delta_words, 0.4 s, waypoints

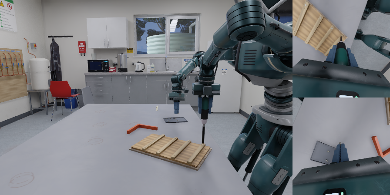R 190 322 1168, -3 97 -23, -71 -19 -68, 2. L 256 219 813, 0 100 1, 100 0 -8, 30. Base. Camera 404, 0 19 98, 100 1 0

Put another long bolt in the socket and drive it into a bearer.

R left 25 up 22 near 81 tipnear 14 cw 17 tipright 4 close 2 L down 6 near 1 tipaway 0 close 30 B500500500
